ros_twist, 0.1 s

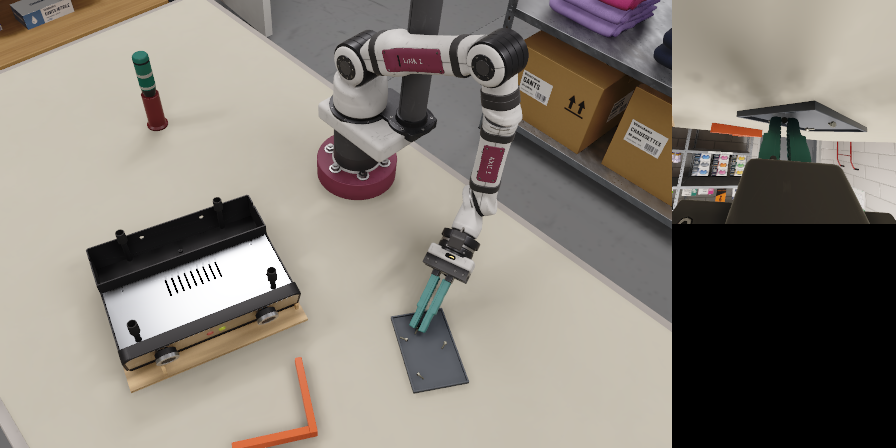R 183 361 17, 81 24 -54, -29 96 0, 6. Camera 692 695 970, -44 -48 -76, -75 66 1

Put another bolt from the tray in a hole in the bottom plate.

twist: {linear: {x: -0.001, y: -0.001, z: 0.007}, angular: {x: 0.00, y: 0.02, z: -0.05}}
gripper: {position: 0.000}
